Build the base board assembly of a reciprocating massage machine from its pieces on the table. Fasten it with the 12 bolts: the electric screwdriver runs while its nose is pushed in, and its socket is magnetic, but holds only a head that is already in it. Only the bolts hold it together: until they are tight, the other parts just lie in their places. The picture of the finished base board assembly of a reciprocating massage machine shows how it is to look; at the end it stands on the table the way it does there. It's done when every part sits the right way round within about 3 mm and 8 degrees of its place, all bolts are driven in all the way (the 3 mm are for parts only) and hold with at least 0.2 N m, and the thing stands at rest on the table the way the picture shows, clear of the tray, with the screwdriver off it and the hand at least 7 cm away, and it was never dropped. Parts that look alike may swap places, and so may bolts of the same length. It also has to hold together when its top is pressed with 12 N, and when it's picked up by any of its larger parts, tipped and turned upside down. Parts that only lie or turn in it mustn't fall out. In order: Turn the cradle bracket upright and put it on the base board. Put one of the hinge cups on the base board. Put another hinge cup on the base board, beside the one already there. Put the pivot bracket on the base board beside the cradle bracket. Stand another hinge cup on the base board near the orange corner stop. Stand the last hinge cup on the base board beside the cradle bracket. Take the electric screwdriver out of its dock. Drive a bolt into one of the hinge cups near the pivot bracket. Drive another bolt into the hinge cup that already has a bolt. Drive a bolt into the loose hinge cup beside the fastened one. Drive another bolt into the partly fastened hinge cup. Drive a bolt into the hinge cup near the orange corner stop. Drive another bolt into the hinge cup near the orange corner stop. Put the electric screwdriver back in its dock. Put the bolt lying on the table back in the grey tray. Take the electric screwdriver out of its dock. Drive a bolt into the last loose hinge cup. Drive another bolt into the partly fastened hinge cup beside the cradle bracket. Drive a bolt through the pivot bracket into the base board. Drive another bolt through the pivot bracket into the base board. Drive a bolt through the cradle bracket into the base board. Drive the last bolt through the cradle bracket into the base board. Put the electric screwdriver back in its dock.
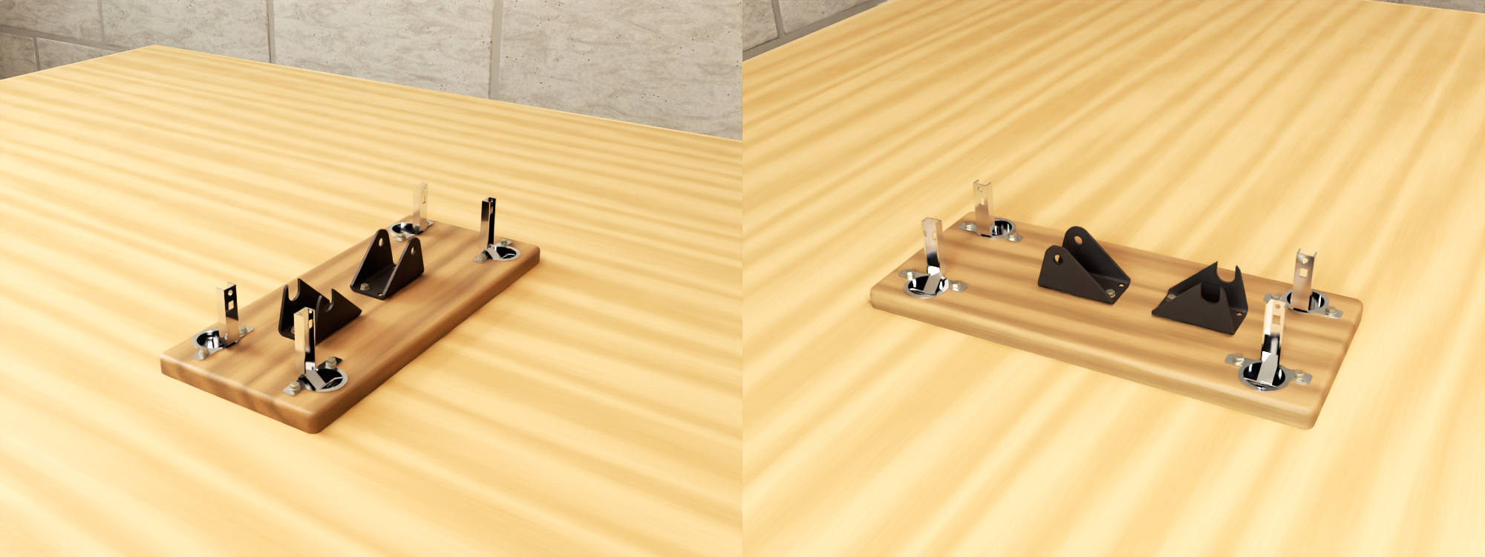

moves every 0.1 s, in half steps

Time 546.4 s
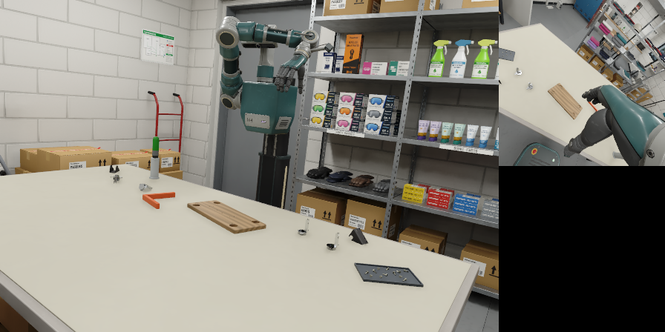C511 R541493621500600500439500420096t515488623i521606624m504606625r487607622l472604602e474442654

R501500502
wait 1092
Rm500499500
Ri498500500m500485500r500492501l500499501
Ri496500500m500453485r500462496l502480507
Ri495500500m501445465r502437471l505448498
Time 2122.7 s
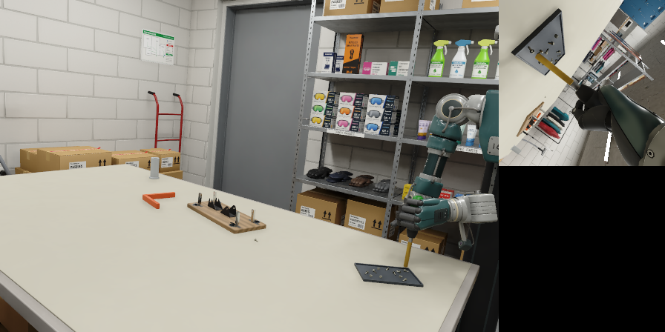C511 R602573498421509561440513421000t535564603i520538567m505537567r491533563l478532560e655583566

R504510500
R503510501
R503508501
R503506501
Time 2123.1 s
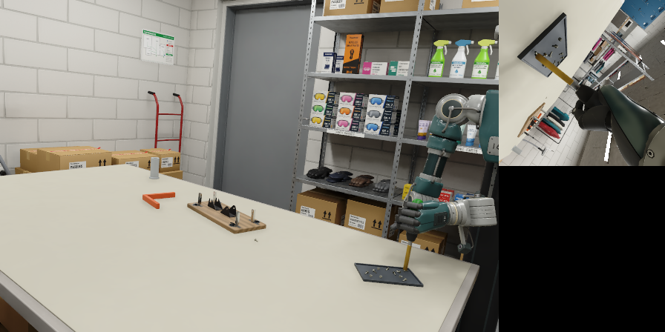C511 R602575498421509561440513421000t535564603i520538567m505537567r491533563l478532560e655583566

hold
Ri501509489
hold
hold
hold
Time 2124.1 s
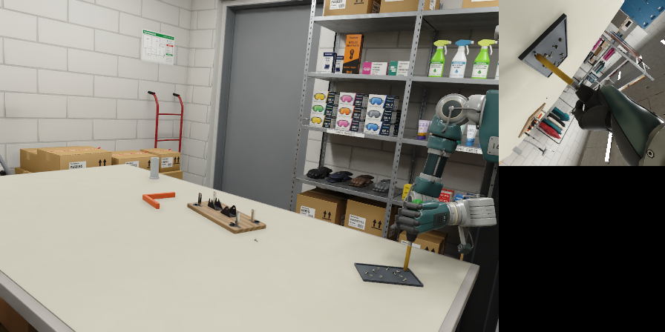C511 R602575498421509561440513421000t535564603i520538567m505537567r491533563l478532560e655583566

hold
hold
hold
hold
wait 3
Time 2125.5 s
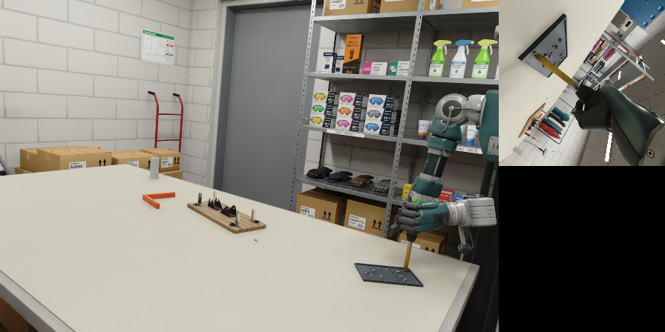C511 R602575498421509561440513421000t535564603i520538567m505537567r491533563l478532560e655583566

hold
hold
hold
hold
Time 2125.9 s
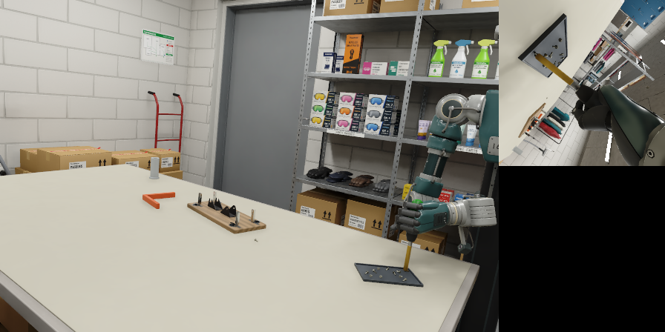C511 R602575498421509561440513421000t535564603i520538567m505537567r491533563l478532560e656583566

hold
hold
R502500499500494500500l500508488
R500500496500488500500
R499500494501478502500
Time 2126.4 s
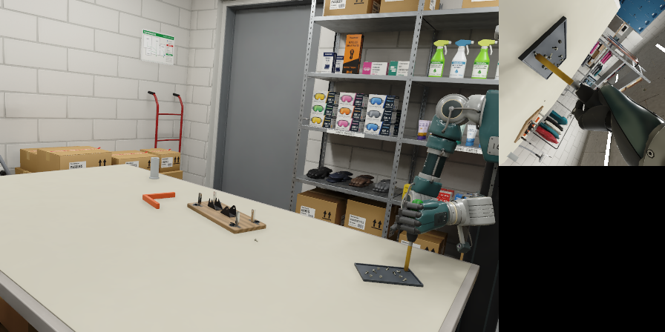C511 R602575497419510558444513418000t535564603i520538567m505537567r491533563l478531560e655583568

R496500491501468502500
R496500491500462500500
R497500488500460500500
R499500487501460502500
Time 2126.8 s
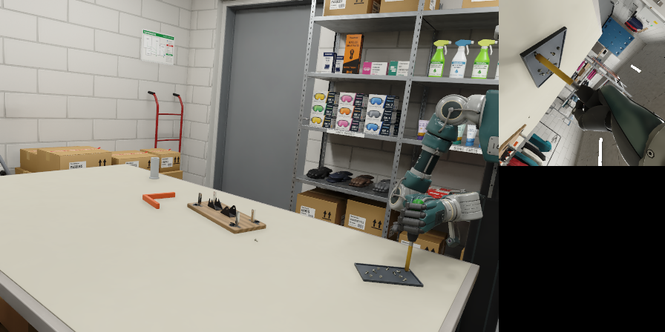C511 R600575493405510531470513405000t535564603i520538567m505537567r491533563l478531560e649581579

R499500487501460502500r498511492
R499500487500460500500
R499500487500460500500e442464553
R501500487501460502500
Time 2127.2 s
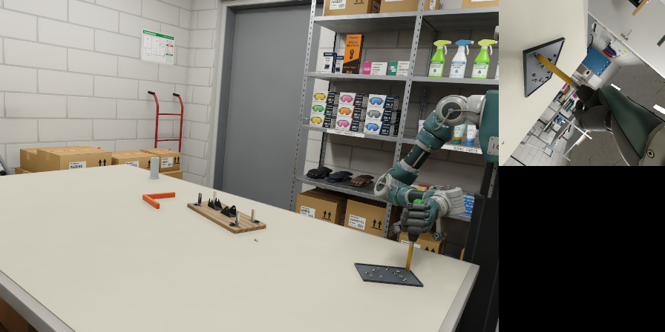C511 R600575489400510502499512401000t535564603i520538567m505537567r490533563l478531560e638575591

R503500486501460502500l501509488
R505500485500460500500
R505500485498462501500r499510491
R505500487499464503500
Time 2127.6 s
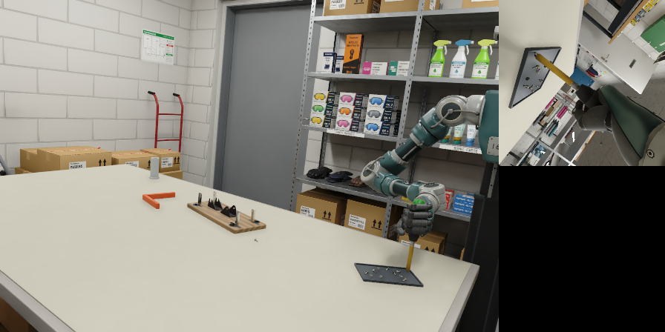C511 R600575485404509473528512405000t535564603i520538567m505537567r490533563l478532560e627566600

R507500491501468502500
R508502494500478500500
R508502499500488500500
R510500502
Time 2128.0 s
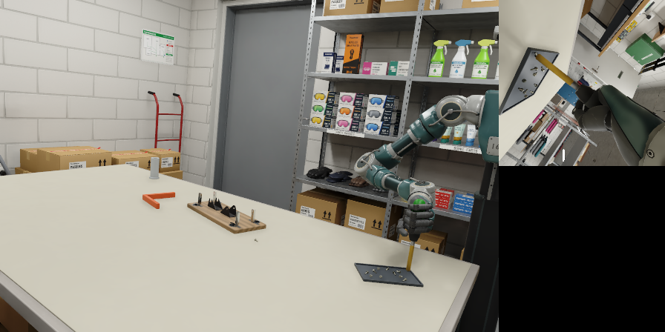C511 R602575483409509460541512410000t535564603i520538567m505537567r490533563l478532560e622560604

R511500506
R511500506
R509498505
R507496501
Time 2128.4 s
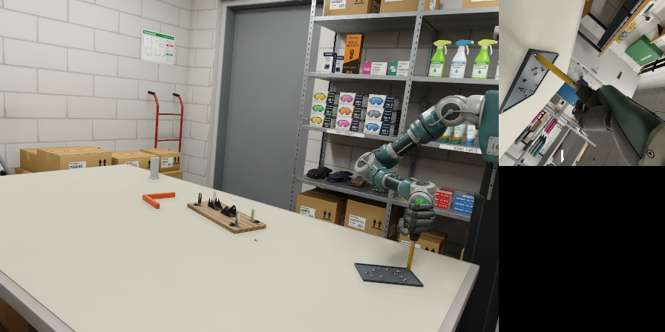C511 R602575484409508460541512410000t535564603i520538567m505537567r490533563l478532560e622559605

R506492499501500497500
R501484493507500495500r499510491l500508489
R494476485513502495500
R488482472524502490500
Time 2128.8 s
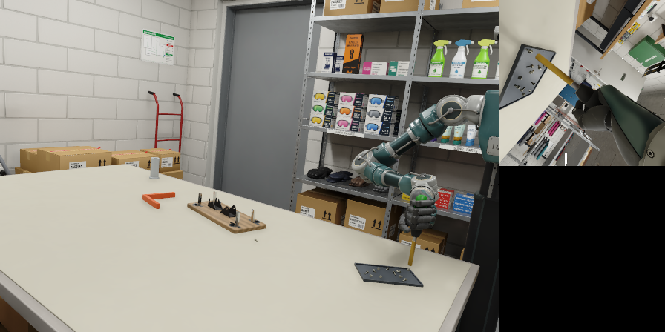C511 R602572482409514461541518410000t535564603i520538567m505537567r491533563l478532560e618558603

R485494461534502483500
R480512454542502480500
R480526452545502479500
R483534455546502480500
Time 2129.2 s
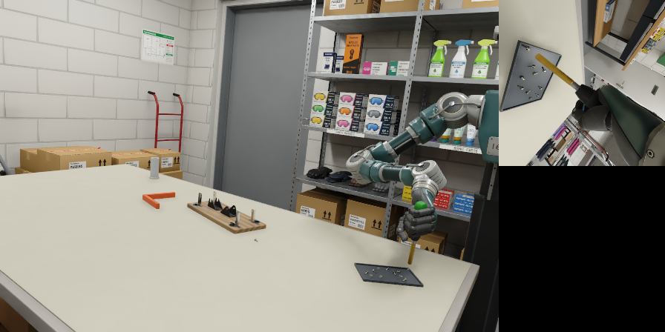C511 R597577472412537471543539419000t535564603i520538567m505537567r491533563l478532560e608555585

R485538459546502480500
R484542463545502479500
R485544465545502479500r500511491
R489548468547502478500
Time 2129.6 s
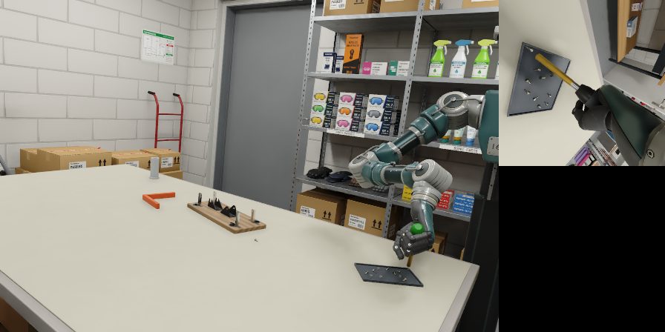C511 R593588465418556489549559435000t535564603i520538567m505537567r491533563l478532560e605554565

R492548471546502480500
R494548476541502483500
R497546484535502485500r499510491
R499536492523500488500
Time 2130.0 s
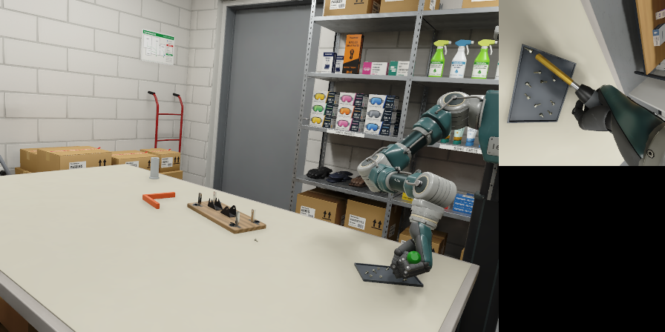C511 R592600461425566508555569454000t535564603i520538567m505537567r491533563l478532560e607553547

R500522496512500493500i500509489r498510491
R502510499
hold
R503498501500500500500
hold
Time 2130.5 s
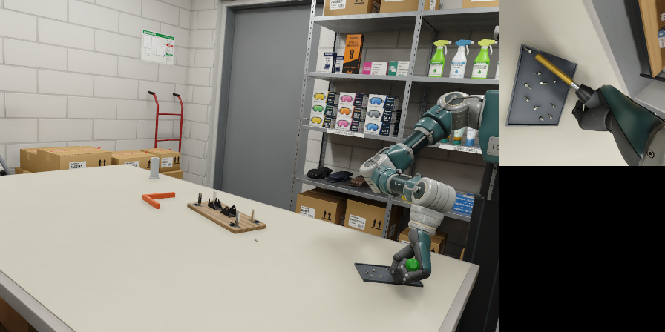C511 R591602461426567510557570456000t535564603i520538567m505537567r491533563l478532560e608553544

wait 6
Ri501508489
Rm500507492
hold
hold
R504498500502500499500
hold
Rm500508493
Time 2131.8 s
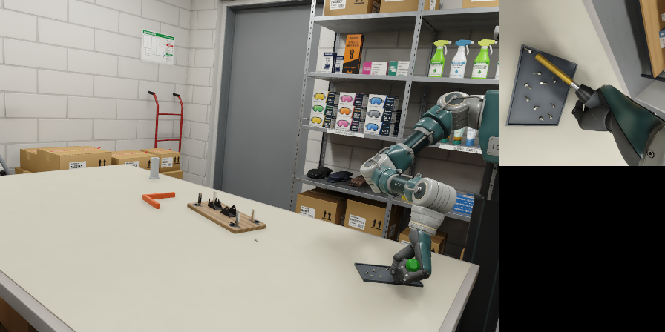C511 R592602461426567511557570457000t535564603i520538567m505537567r491533563l478532560e608553544

hold
hold
hold
hold
hold
hold
Rr499511491
hold
hold
hold
hold
hold
hold
Rl500508489
hold
hold
hold
hold
hold
hold
hold
hold
hold
hold
hold
Rm499508494
hold
hold
Rm500508493
hold
hold
hold
hold
hold
hold
hold
hold
hold
hold
Ri501509489
hold
hold
hold
hold
hold
hold
hold
hold
hold
Rm500507492
hold
hold
hold
Rl501509488
Rm500508493
hold
hold
hold
hold
hold
hold
Rl500508489
hold
hold
hold
hold
hold
hold
hold
hold
hold
hold
hold
Rr499511492l500508489
hold
hold
hold
Rm500508493
hold
hold
Rr498510491
hold
hold
hold
hold
hold
Rm499508493
Rr499510491
hold
hold
hold
Rm500508493
hold
hold
hold
hold
hold
Rr500511491
hold
Rm500508493
Ri500509490
Rl500508488
hold
Rr498510491
hold
hold
Ri501509489
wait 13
Rl501509488
hold
Rr499511491
Ri501508489
hold
hold
hold
hold
hold
hold
Rl500508489
hold
hold
hold
hold
hold
hold
hold
hold
hold
hold
hold
R502498504502502506500
R501498506505506511500
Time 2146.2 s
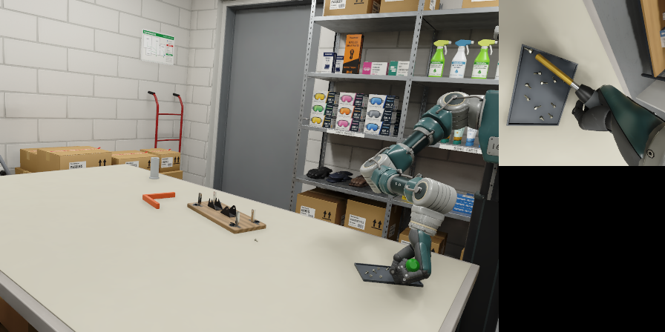C511 R591602461425565512555571457000t535564603i520538567m505537567r491533563l478532560e609553543

R503498507508508514500
R504498509509508516500
R506498508505506511500
R505498507502502504500
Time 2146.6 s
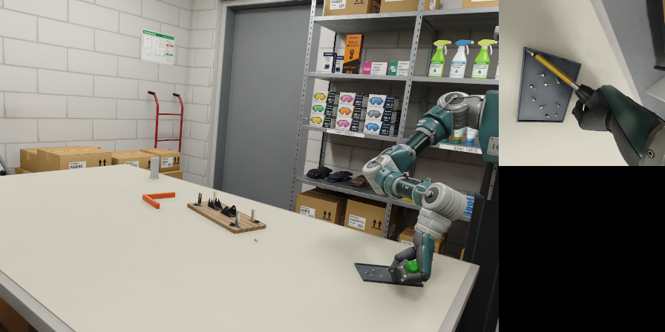C511 R591602463420556519545579458000t535564603i520538567m505537567r491533563l478532560e610553541

R505500507l500508489
R505500507
R503500507
hold
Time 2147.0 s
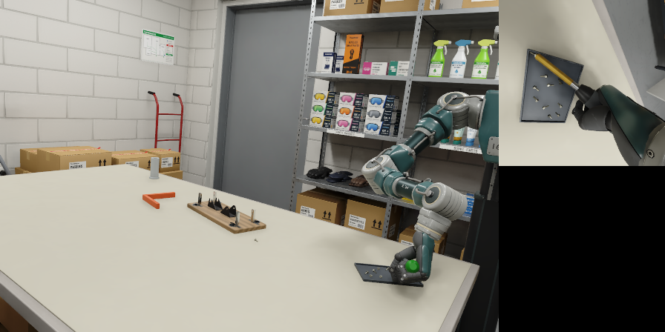C511 R591602464420556519545579458000t535564603i520538567m505537567r491533563l478532560e609553542

R503498503
R502498506
R501494508503506512500
R500490511511512526500
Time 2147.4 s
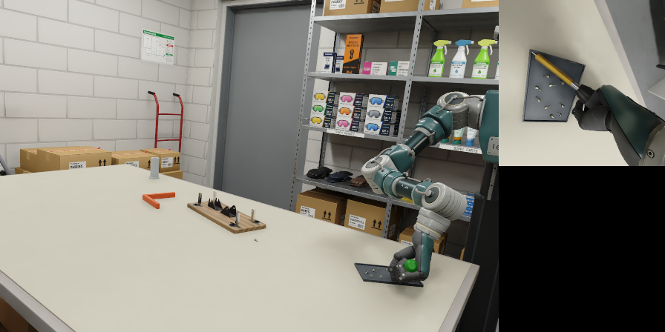C511 R591601465418554521542581458000t535564603i520538567m505537567r491533563l478532560e609553542

R501486508513514531500
R503486507513514531500
R503492503503504512500
R504504498492492486500
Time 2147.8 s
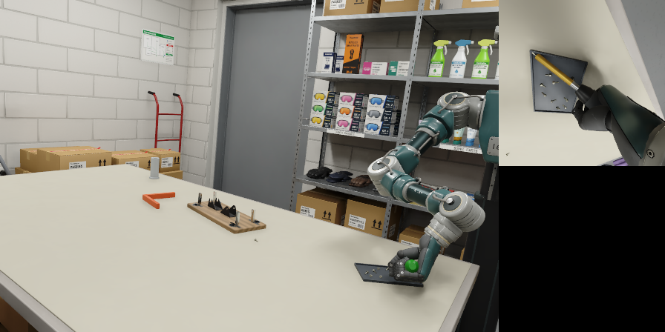C511 R591599467413537531524589462000t535564603i520538567m505537567r491533563l478532560e612553537

R505510496486486471500l500508488
R506510493484486468500
R508510492484484468500
R508510492484484468500
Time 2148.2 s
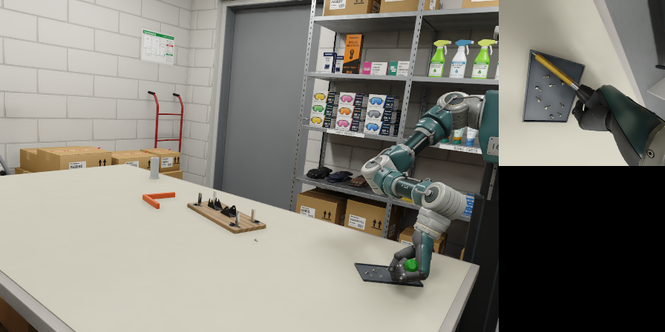C511 R592602465421559518548577458000t535564603i520538567m505537567r491533563l478531560e609554544

R508510492484484468500
R510508493485484469500m500507492
R506502498495496489500
R500494504506508515500
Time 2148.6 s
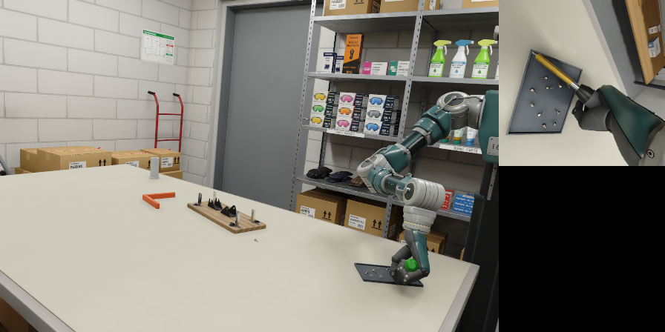C511 R593605463432573506564563457000t535564603i520538567m506536567r491533563l478531560e608554548

R497488508513514529500i501509489
R497486508514516533500m500508493
R497486508515516535500
R499484509515516535500
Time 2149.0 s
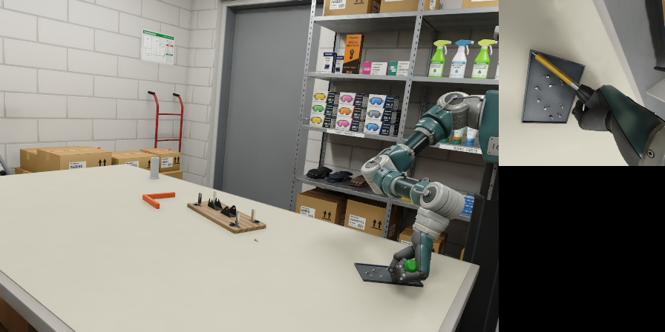C511 R591602465419555521544580459000t535564603i520538567m506536567r491533563l478531560e609553542

R501484508513516536500
R501484508512516534500
R503486503509510522500
R503492497504504509500
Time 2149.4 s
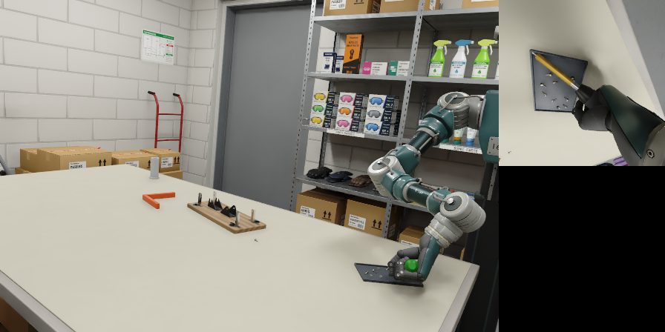C511 R591598467412534533521591463000t535564603i520538567m506536567r491533563l478531560e612553536

R501492493
R499490494
R498488490
R496490486l501509488
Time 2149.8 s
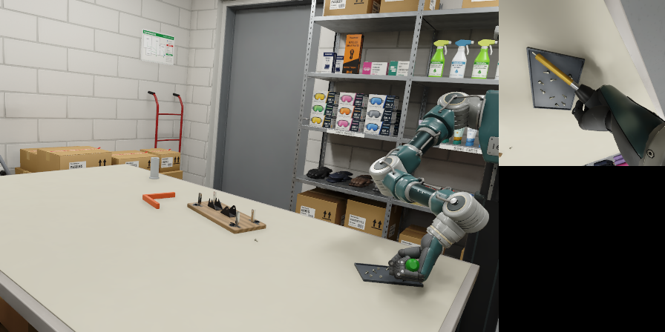C511 R590597465412533534520591464000t535564603i520538567m506536567r491533563l478531560e613552534

R498492490
hold
hold
hold
hold
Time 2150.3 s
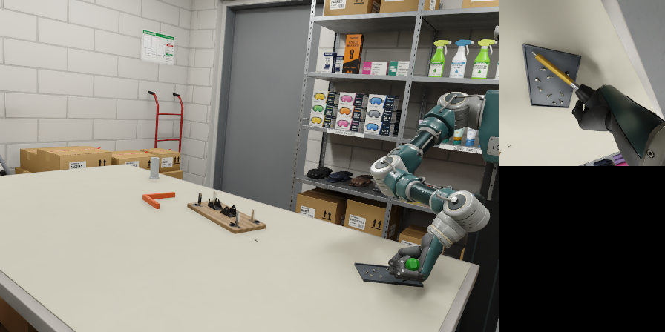C511 R589596464412533534520591463000t535564603i520538567m506536567r491533563l478532560e613552533

Ri500509490
Rm500508494r499510491
Rl500508489
hold
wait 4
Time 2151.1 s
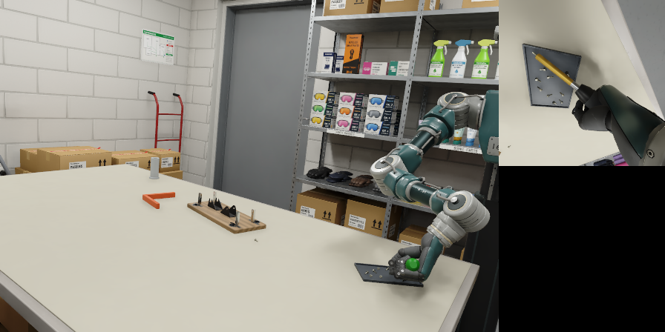C511 R589596464412533534520591463000t535564603i520538567m506537568r491533563l478532560e613552533

Ri501509489m499508493
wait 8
Rm500508493
hold
hold
hold
hold
hold
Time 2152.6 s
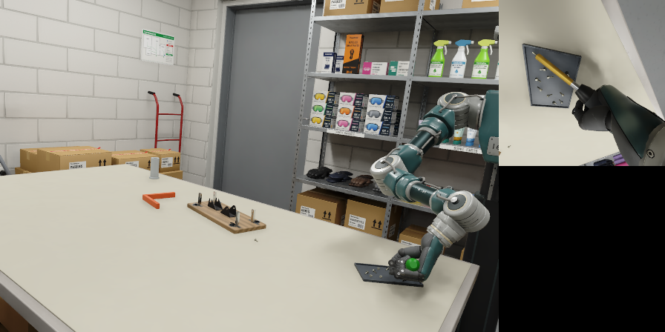C511 R589596464412533534520591463000t535564603i520538567m505537567r491533563l478532560e613552533

hold
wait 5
Rr498510491
Rm500507492
Ri501508489
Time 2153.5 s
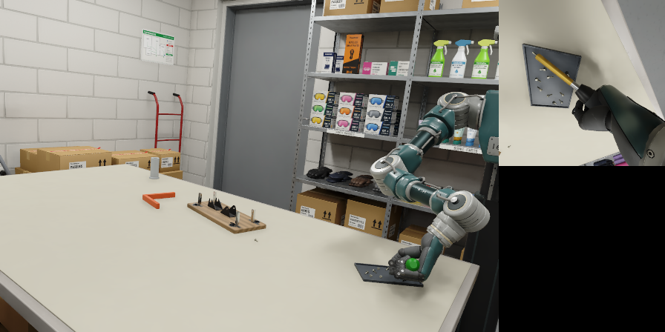C511 R589596464412533534520591463000t535564603i520538567m505536567r490533563l478532560e613552533

hold
hold
hold
Rm500508493
hold
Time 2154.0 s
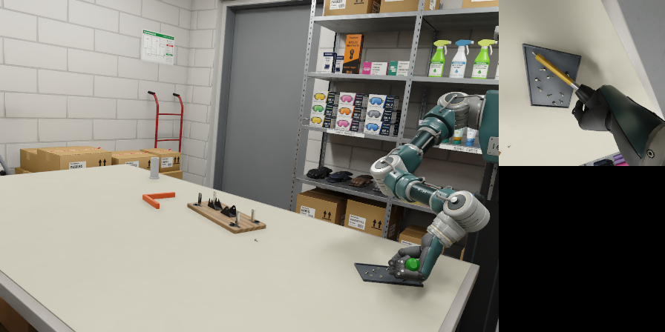C511 R589596464412533534520591463000t535564603i520538567m506536567r490533563l478532560e613552533

Rr499511491
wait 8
Ri501509489
hold
Rm500508494r499511492
hold
hold
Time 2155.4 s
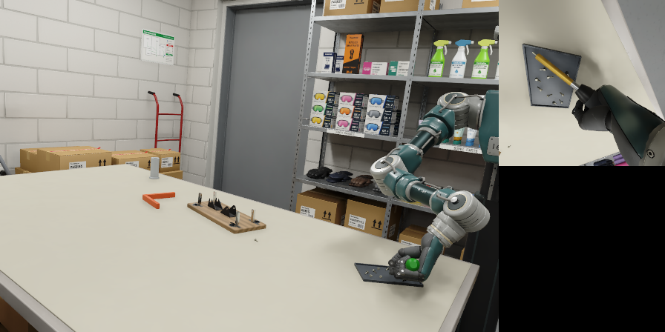C511 R589596464412533534520591463000t535564603i520538567m506537567r491533563l478532560e613552533

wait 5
Rr499510491
hold
hold
hold
Rm499508493
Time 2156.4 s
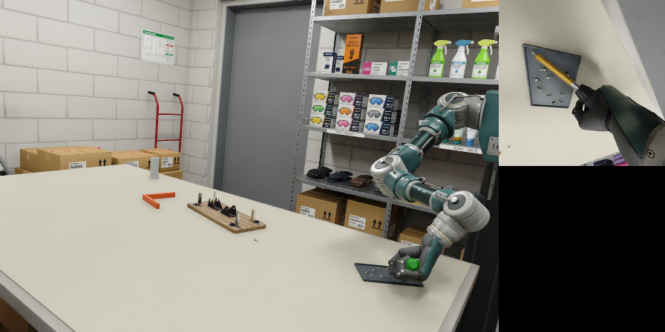C511 R589596464412533534520591463000t535564603i520538567m505537567r491533563l478532560e613552533

hold
hold
hold
Ri500509489
hold
Rm500508493
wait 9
Ri501509490r498510491
hold
hold
hold
hold
hold
hold
hold
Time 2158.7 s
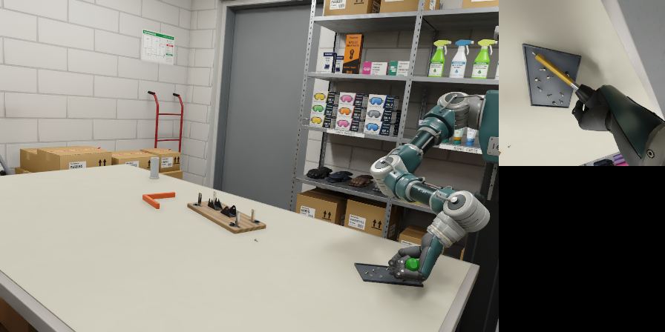C511 R589596464412533534520591463000t535564603i520538567m505537567r490533563l478532560e613552533

Rm500507493
Rr499511491
hold
Ri501509489
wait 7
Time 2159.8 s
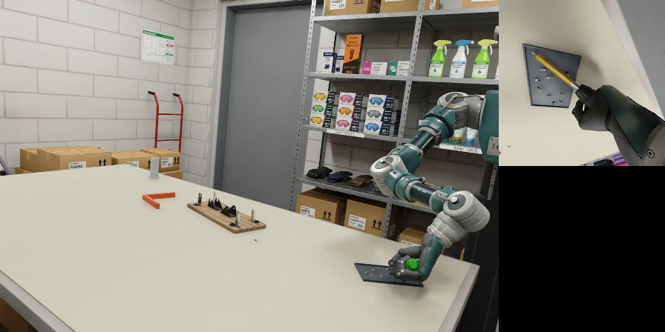C511 R589596464412533534520591463000t535564603i520538567m505536567r491533563l478532560e613552533

hold
hold
hold
Rr499511491
hold
hold
hold
Rm500508493
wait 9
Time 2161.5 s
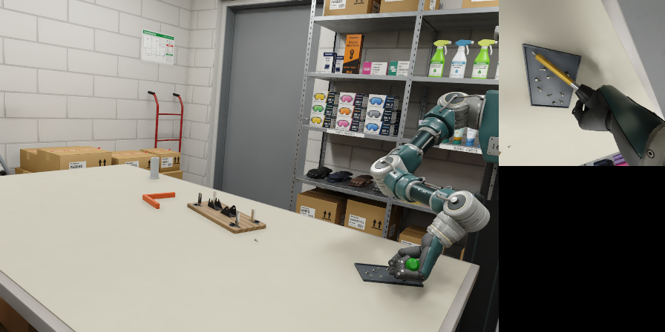C511 R589596464412533534520591463000t535564603i520538567m506537567r491533563l478532560e613552533

hold
hold
hold
hold
hold
hold
hold
hold
hold
Ri501508489
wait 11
Rl500509489
hold
hold
hold
Ri500509489
hold
hold
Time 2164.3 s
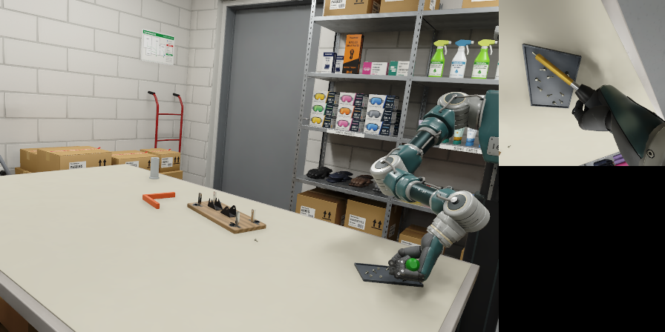C511 R589596464412533534520591463000t535564603i520538567m506537567r491533563l478532560e613552533

hold
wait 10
Ri501508489
Rm499508493
hold
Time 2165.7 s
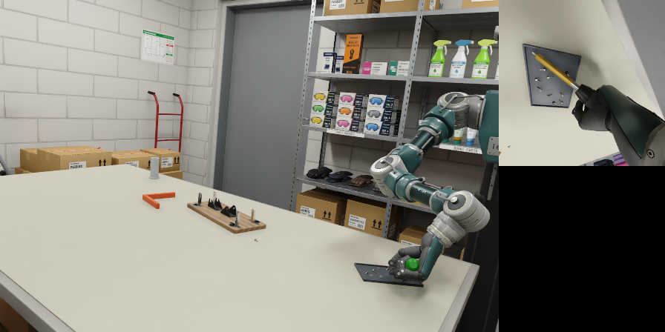C511 R589596464412533534520591463000t535564603i520538567m505537567r491533563l478532560e613552533

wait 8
Rm500508494
hold
Rr498511492
hold
Rm500508493
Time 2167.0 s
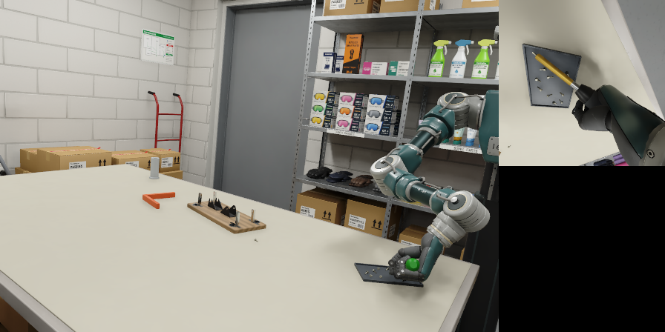C511 R589596464412533534520591463000t535564603i520538567m505537568r490533563l478532560e613552533

hold
Rr499510491l500508488
hold
hold
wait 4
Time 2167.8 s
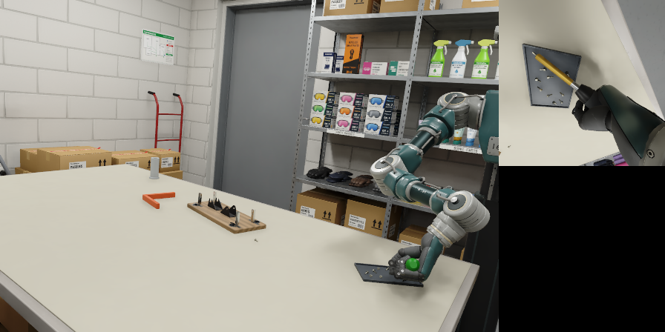C511 R589596464412533534520591463000t535564603i520538567m505537567r490533563l478532560e613552533

hold
R503496501498500501500
R504488500497500503500
R503478503496502506500
R494464511494502511500
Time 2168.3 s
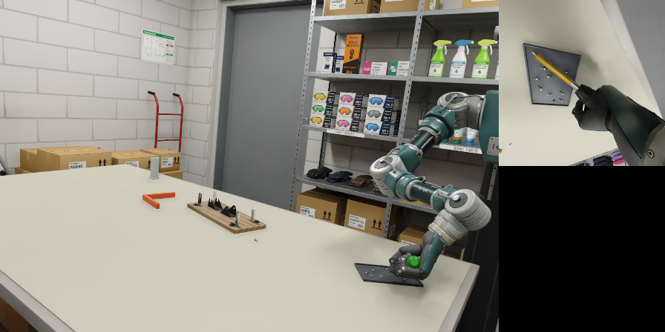C511 R590594464411531534517591462000t535564603i520538567m505537567r490533563l478532560e612551533

R480456519492504517500
R461456532489504520500
R446460541487504521500
R436464549487506521500
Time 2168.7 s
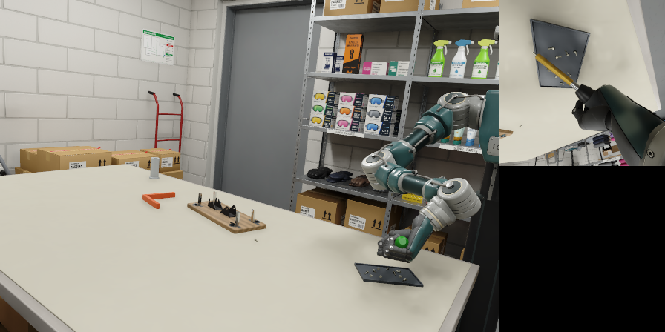C511 R581585471408521534503589454000t535564603i520538567m505537567r490533563l478532560e606549541

R432464550487506521500
R434466550487506521500
R435466552487506521500
R436468553487506521500l501509488
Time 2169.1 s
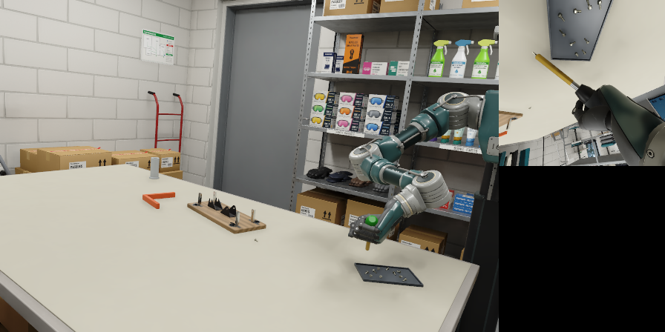C511 R566577482408510537487583446000t535564603i520538567m505537567r490533563l478532560e600546554

R436468553487506521500
R437468555486508519500m500507492e480474556
R438468554486508519500
R438470554484508520500
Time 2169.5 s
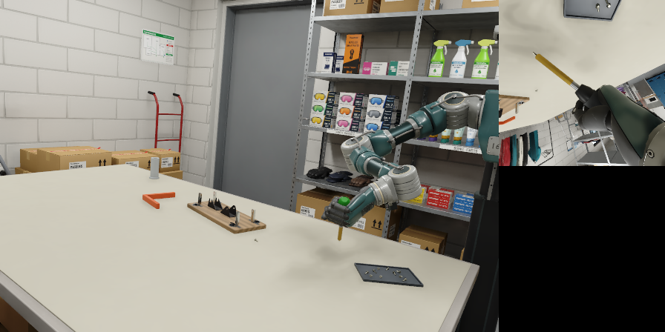C511 R553571492409501541473575439000t535564603i520538567m506536567r491533563l478532560e596541567

R440472554484508520500i501509489
R441472555486508519500m500508493
R442472557486508519500
R440474558484508518500r499510491
